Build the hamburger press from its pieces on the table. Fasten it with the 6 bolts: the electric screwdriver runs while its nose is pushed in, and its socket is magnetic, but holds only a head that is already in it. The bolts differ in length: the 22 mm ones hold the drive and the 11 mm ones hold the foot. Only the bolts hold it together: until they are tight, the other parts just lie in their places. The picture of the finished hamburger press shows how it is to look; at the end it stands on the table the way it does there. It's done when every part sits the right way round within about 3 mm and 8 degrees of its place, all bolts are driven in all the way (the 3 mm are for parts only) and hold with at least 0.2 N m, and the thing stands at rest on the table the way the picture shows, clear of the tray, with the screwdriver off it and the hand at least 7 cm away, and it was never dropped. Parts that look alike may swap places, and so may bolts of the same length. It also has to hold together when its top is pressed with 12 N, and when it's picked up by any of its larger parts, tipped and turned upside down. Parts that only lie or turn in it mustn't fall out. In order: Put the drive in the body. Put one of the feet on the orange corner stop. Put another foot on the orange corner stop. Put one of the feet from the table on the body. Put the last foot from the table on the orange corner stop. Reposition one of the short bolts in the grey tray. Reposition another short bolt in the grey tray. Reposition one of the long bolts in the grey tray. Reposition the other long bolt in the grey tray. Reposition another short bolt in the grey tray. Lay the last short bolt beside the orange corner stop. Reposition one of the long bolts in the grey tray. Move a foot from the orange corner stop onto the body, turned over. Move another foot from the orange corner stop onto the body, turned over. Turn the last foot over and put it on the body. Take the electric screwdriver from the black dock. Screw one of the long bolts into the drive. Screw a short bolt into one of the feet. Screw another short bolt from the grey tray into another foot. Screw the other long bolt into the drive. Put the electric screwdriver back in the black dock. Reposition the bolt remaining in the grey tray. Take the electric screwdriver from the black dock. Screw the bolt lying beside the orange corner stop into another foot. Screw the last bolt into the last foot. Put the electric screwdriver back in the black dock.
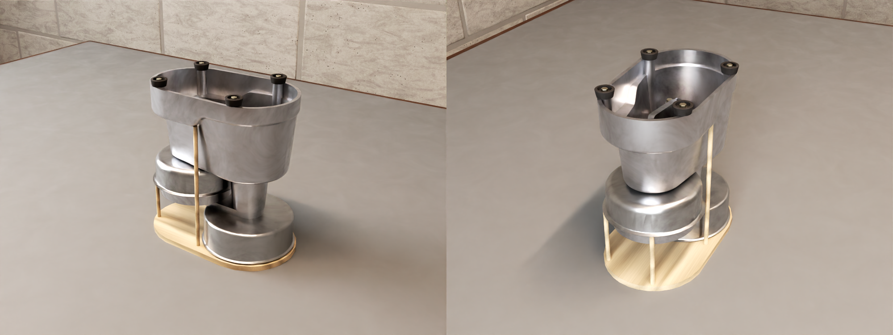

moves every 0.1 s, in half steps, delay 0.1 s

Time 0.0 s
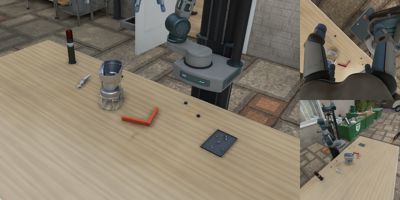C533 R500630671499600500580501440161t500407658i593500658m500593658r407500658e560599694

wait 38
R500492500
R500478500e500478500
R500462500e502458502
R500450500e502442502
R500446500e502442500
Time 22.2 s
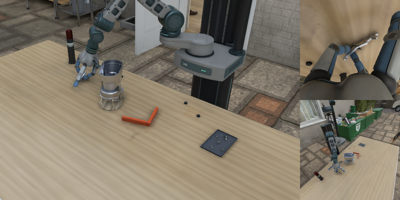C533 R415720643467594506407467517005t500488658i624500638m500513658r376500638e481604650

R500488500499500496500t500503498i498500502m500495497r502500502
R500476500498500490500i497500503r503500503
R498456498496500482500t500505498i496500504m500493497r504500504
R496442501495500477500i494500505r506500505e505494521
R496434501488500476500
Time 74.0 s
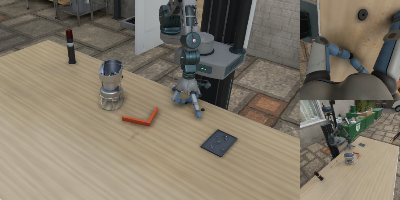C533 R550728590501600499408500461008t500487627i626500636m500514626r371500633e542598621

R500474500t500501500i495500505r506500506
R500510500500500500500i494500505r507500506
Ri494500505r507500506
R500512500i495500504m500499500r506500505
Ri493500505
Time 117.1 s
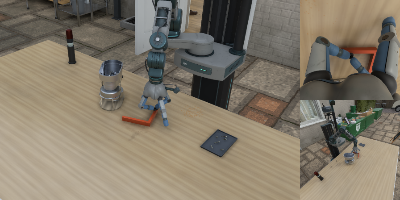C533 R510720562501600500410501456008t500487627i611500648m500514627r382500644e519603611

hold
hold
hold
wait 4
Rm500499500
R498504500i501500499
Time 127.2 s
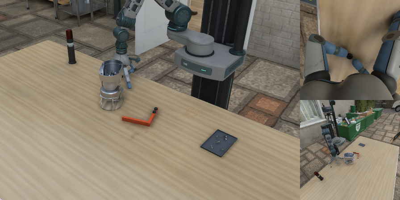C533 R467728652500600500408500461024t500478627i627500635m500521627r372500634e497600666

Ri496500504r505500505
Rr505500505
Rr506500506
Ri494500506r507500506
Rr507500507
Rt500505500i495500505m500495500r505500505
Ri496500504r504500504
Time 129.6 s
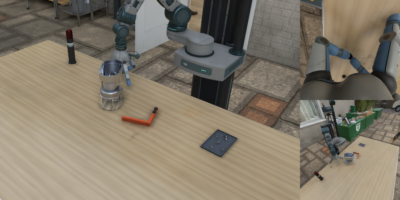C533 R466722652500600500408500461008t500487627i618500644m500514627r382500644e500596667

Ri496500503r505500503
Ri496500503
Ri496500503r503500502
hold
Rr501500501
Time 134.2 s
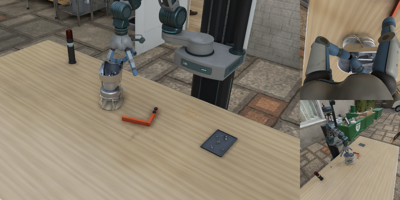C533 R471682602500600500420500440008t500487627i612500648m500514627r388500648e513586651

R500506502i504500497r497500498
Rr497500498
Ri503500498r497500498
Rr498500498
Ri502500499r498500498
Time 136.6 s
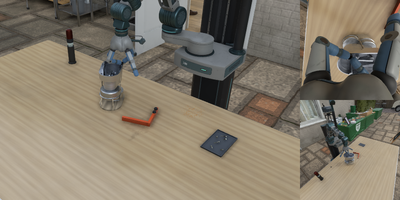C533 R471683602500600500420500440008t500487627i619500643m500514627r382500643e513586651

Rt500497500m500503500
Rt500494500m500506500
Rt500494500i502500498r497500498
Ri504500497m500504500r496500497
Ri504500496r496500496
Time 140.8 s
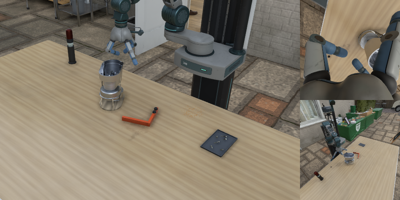C533 R468684629500600500419500441024t500479627i624500638m500521628r377500638e518583666

R463552588500502500500
R458554585
R453558581e460530521
R447560576500502500500
R444560570
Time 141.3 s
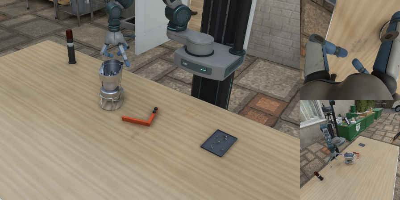C533 R457698652501600500419501441024t500479627i624500638m500521628r377500638e510587673

R441562565500502502500
R438564559
R436564552
R444564542
R457560528
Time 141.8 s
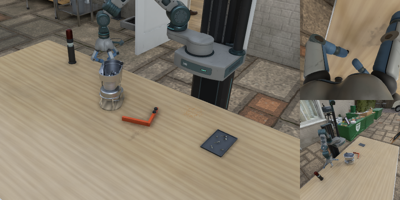C533 R441715668501600500418501442024t500479627i624500638m500521628r377500638e494599677

R474546514
R489530505
hold
hold
hold
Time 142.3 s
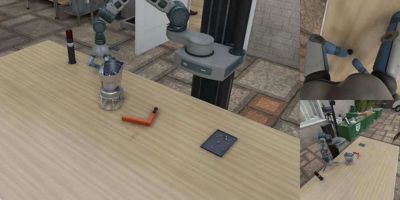C533 R437724671501600500418500442024t500479627i624500638m500521628r377500638e486607678

hold
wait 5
R500502500
R500508500
R500514500
R500516498e498514500
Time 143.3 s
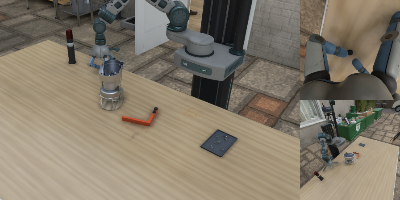C533 R437725671501600500418500442024t500479627i624500638m500521628r377500638e486607678

R500516498
R500516500
R500518500r501500501
R500520502
R500520502r502500502
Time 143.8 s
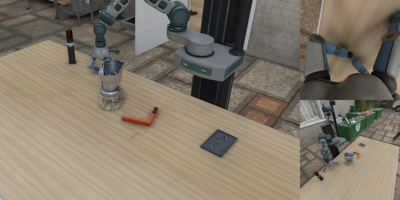C533 R437728671500600500418500442024t500479627i626500636m500521628r374500636e485610678

R502520500
Ri496500503
Ri496500504r504500504
Rr505500505
Rr506500506
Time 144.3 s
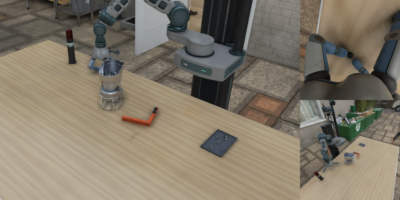C533 R436728671500600500418500442024t500479627i628500634m500521628r372500634e485610678

Ri494500506r507500507
Rr508500507
Ri493500506r507500507
Rt500505500i494500506m500495499r506500506
Ri495500505r504500504
Rt500505500i496500504m500495500
Rt500505500m500495500
Rt500505500m500495500
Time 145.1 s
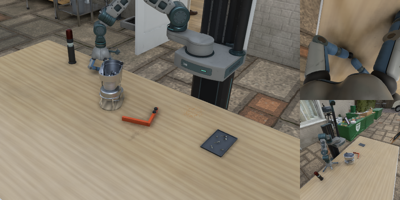C533 R436728671500600500418500442014t500483627i628500634m500517627r372500634e485610678

Rt500505500m500495500
Rt500500499m500499500
Rt500501499i494500506m500498498r506500505
Ri493500507r507500507
Rt500501499r506500506
R502514502
R502510502i493500507r507500507
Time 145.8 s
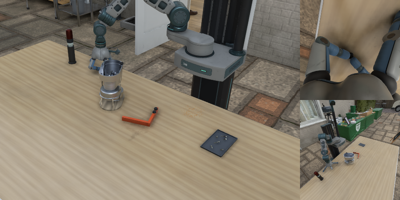C533 R437728671500600500418500442008t500487627i628500634m500513627r372500634e485610678

R502506502
R502500502r507500507
R502492502i493500507r507500507
R502482500i493500507r507500507
R502474500i493500506r507500507
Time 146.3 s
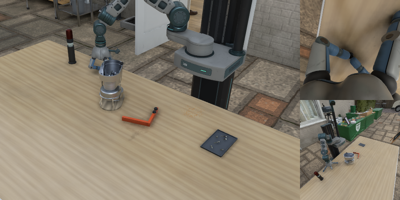C533 R437727671500600500418500442008t500487627i624500638m500513627r375500638e485609678

R500472500
R502478500
Ri496500503
R500498498i496500503
Ri496500503
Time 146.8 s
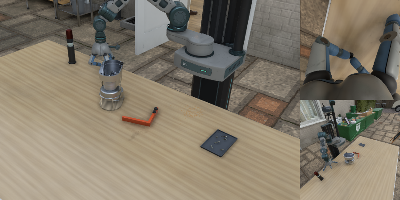C533 R437722671500600500418500443008t500487627i617500644m500513627r383500644e488606679

Ri497500502
hold
Ri498500501
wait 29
R500496500
R502484500
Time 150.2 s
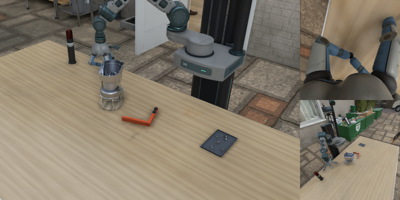C533 R437722671500600500418500442008t500487627i611500648m500513627r383500644e487606678

R503468497
R507444494500502500500
R510424491
R519408485502504500500
R526400478
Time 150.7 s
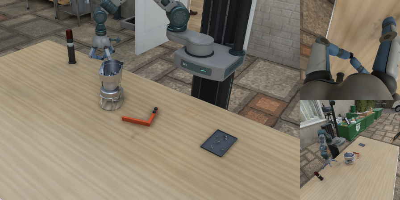C533 R439708670500600500418500443008t500487627i611500648m500513627r383500644e493600679

R537404465500506498500e560454501
R547416454500508498500
R557430446500508498500
R565446436500508498500
R572458430500508498500
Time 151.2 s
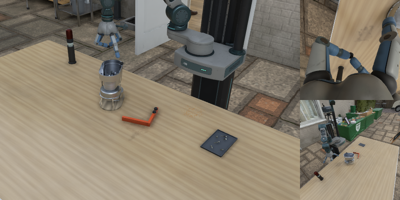C533 R450686659500600500414500449008t500487627i611500648m500513627r383500644e509587677

R576470427500508498500
R572480420500510498500
R569486415500510498500
R569492415500510498500
R569498415500510498500
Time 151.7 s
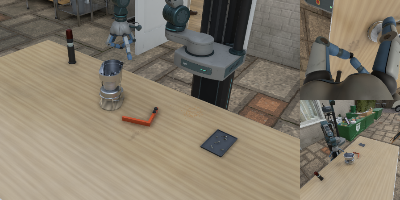C533 R469680638500600500410500456008t500487627i611500648m500513627r383500644e522581673

R562504412500510498500
R557510409500510498500
R555514408500508498500
R555516408500508500500e492508455
R553518408500510500500
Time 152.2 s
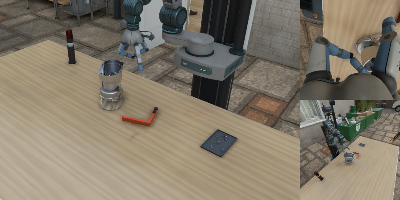C533 R485682614500600500406500465008t500487627i611500648m500513627r383500644e523580664

R553520408498510498500
R549526401498508498500
R547530401498508500500
R544532404498508500500
R538534407498508500500
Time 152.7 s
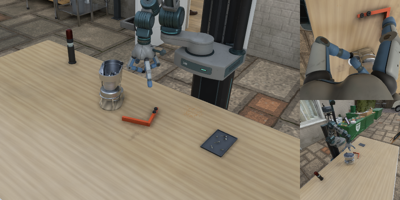C533 R498688589500600500404500473007t500487627i611500648m500513627r383500644e521584647

R532538408498508500500
R529544411498506500500
R528554414498506500500
R525566420
R518576434498502500500
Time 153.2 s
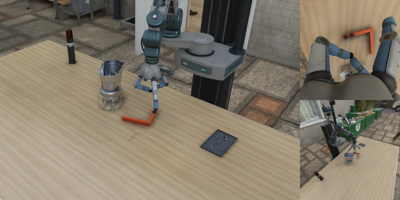C533 R506700565500600500402500480007t500487627i611500648m500513627r383500644e520591624

R511580450
R506574472e495548452
R503562487498500500500
R500544498
R498530498
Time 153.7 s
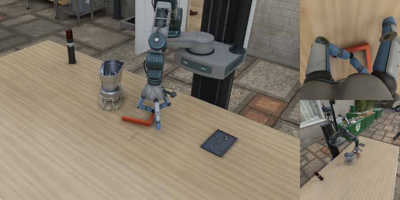C533 R509719556500600500402500481007t500487627i611500648m500513627r383500644e519603607

R498514500
hold
hold
R500500500
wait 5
R498502500i501500500
R498506500i502500499m500499499r499500499
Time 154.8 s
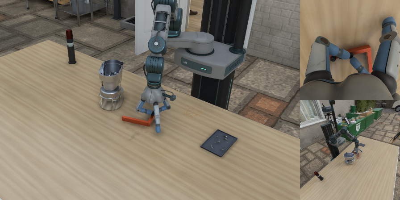C533 R509722556500600499402500480007t500487627i611500648m500513627r383500644e518605605

R500508498i503500498
R500506498i503500498r498500498
Ri503500498
Ri503500498
Ri504500497r499500499
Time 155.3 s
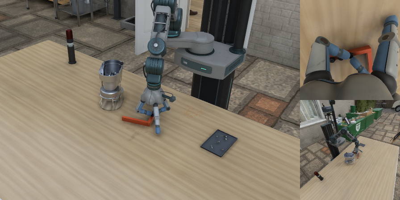C533 R508723556500600499402500480007t500487627i616500645m500513627r381500643e518606605

Ri504500496r499500499
hold
Rr499500499
Rr501500500
Ri501500499r502500501
hold
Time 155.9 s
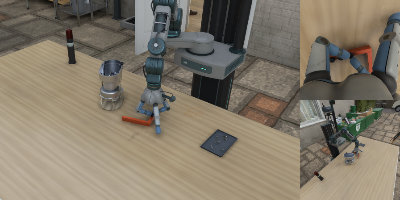C533 R508723556500600499402500480007t500487627i620500642m500513627r381500642e518606605

Rm500499500r500500501
Ri499500500m500499500r499500499
Rt500498500m500502500
Rt500497500m500503500
Ri499500501r499500499
Ri501500500r498500498
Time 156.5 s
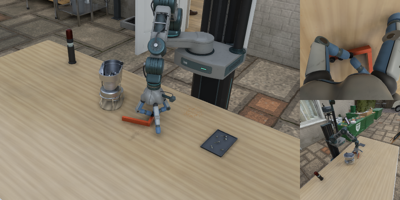C533 R508723556500600499402500480011t500485627i619500642m500515627r380500642e518606605

Ri502500499m500501500r497500497
Ri504500497r497500497
Rt500500501
Ri503500498
Rr499500499
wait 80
R500496500
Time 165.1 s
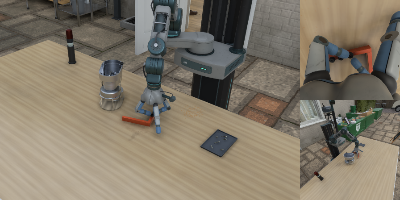C533 R508723556500600499402500480013t500484628i624500638m500516627r376500639e518606605

R500484500
R504470499
R513458495500502500500
R534454488502506500500t500501499m500499499
R562460476502510500500t500503497i499500501m500495496r501500501
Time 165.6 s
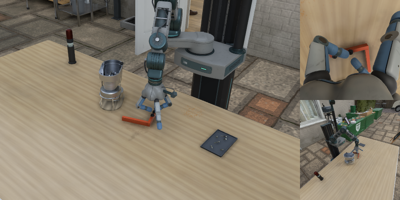C533 R510716555500600499402500482013t500484628i624500638m500516627r376500639e519603607

R584470464500516500500t500506495i496500504m500491493r504500504
R593480460500520500500t500507493i493500506m500489490r507500506
R593488460500524500500t500506496i493500506m500492494r507500506
R595494460500526498500t500503500i493500506m500496499r507500506e544510469
R595496458500528498500t500497506i506500495m500506508r494500494
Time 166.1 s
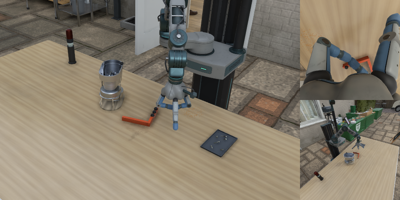C533 R532710545500600499400500499000t500491622i617500644m500506620r383500644e530599602

R593496458500528500500t500496505i506500494r494500495
R593498458500528500500i506500495
R593504460500528500500i504500496r496500496
R594510462500526500500
R595516460500522498500r498500498e551530462
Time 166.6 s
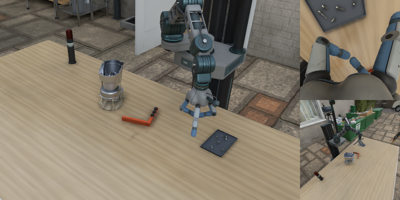C533 R557710534500600500403500525006t500488627i623500639m500512627r377500639e542603593

R590524463500516498500
R571534471500510500500
R549538481
R526536490
R509526494
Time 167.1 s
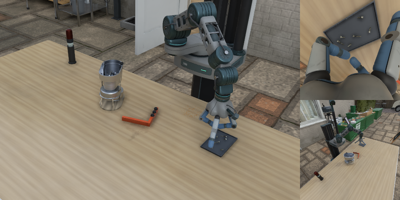C533 R576718526500600500406500535006t500487627i624500638m500512627r376500638e555611582

R502512498
hold
hold
hold
hold
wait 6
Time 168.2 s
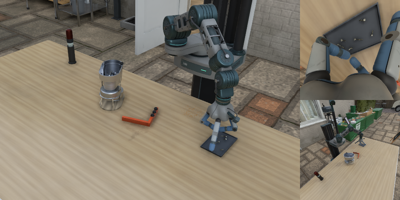C533 R577720526500600500406501535006t500487627i624500638m500512627r376500638e556613581

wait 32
R499508494500502500500
R499518486
R498524484500504500500
R499524486
R498522492
R499520496
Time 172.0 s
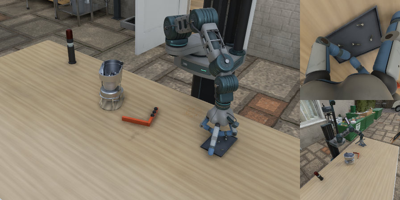C533 R576725523500600500407500537006t500487627i624500638m500512627r376500638e556617577

R500518500
R498518500
R498516502
hold
Ri498500502r503500503
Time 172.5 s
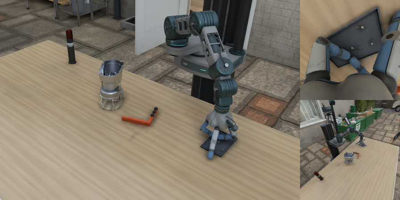C533 R576728522501600499407501537006t500487627i626500636m500512627r373500635e557619576

Rr504500504
Ri497500503r505500505
hold
Ri496500503r506500506
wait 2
Ri496500503r506500506
Ri493500506r507500506
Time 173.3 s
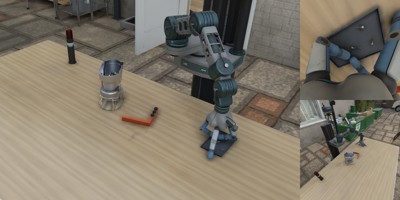C533 R576728522501600500407501537006t500487627i626500636m500512627r374500636e557619576

Ri492500507
Ri492500507
Rr508500507
Ri492500508
Ri491500508
Ri494500506
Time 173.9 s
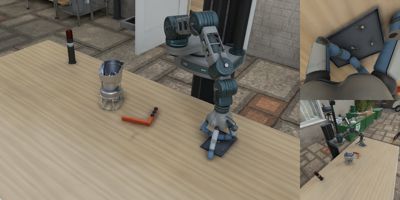C533 R576728522501600499407501537006t500487627i626500636m500512627r373500635e557619576

Ri493500506
Ri493500507r508500508
Rr509500508
Ri492500507r510500509
Ri493500506r511500509
Rr511500510
Ri491500508
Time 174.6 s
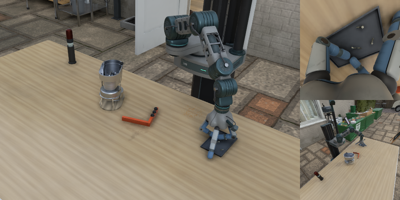C533 R576728522501600500407501537006t500487627i626500636m500512627r374500636e557619576

Ri490500509r512500510
Rr510500509
Ri489500509r510500509
Ri489500510r512500510
hold
Rt500502500i491500508m500498500r510500508
Rt500505500i496500503m500495500r504500504
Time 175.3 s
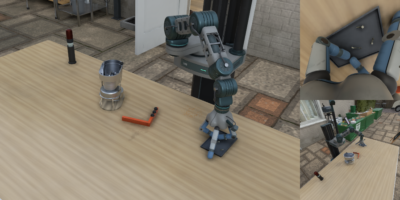C533 R576728522501600500407501537006t500487627i626500637m500512627r374500636e557619576

Ri498500502r502500502
Rt500505500i499500501m500495500
Rt500500499i498500502m500499498r504500504
Rt500501499i496500504m500498498r506500505
Rt500501499i494500505m500498498r506500506
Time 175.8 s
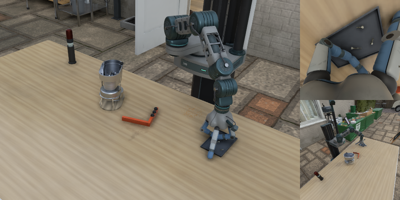C533 R576728522501600499407501537000t500492628i626500636m500508628r373500635e557619576

R498508502i494500506
R500504502
R500496502m500498499r507500506
R500486502i494500506r507500506
R500482502
